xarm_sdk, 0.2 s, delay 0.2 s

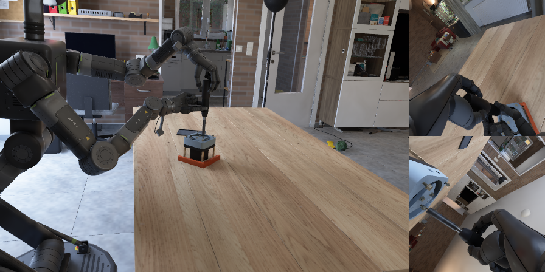R 622 20 234, 97 -24 3, 24 97 1, 23, tips 16 27 124, 24 64 125, 8 65 125, -10 43 56, -22 42 51. L 624 14 309, 5 3 -100, -87 49 -3, 26, tips 16 -25 124, 24 -64 125, 6 -67 125, -10 -43 56, -22 -42 51. Base. Camera 339 -1270 536, 21 93 -31, 98 -20 5
right.set_servo_cartesian([621.9, 20.1, 233.5, 19.6, 87.9, 5.6])
right.set_gripper_position(200)
right.move_thumb(15.6, 26.7, 124.1)
right.move_index(24.0, 63.9, 125.4)
right.move_middle(7.5, 64.8, 124.8)
right.move_ring(-10.1, 42.7, 55.8)
right.move_little(-21.7, 41.6, 51.0)
left.set_servo_cartesian([623.9, 14.4, 309.0, -178.4, 3.0, -119.5])
left.set_gripper_position(226)
left.move_thumb(15.6, -25.1, 124.2)
left.move_index(23.6, -64.0, 125.3)
left.move_middle(6.5, -67.2, 125.0)
left.move_ring(-9.8, -42.8, 55.8)
left.move_little(-21.9, -41.8, 50.9)
base.move(0.0, 0.0, 0.0)

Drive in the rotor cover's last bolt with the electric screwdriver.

right.set_servo_cartesian([620.3, 18.1, 231.0, 34.1, 87.5, 20.1])
right.set_gripper_position(70)
right.move_thumb(20.4, 60.6, 110.2)
right.move_index(21.4, 45.1, 118.4)
right.move_middle(5.9, 49.0, 118.0)
right.move_ring(-10.6, 42.5, 55.9)
right.move_little(-21.3, 41.5, 51.0)
left.set_servo_cartesian([621.6, 11.9, 307.5, -178.0, 3.6, -119.4])
left.set_gripper_position(98)
left.move_thumb(18.2, -58.5, 111.2)
left.move_index(21.2, -48.4, 119.6)
left.move_middle(5.8, -50.1, 117.8)
left.move_ring(-9.9, -42.8, 55.6)
left.move_little(-21.6, -41.8, 50.9)
base.move(0.0, 0.1, 0.0)
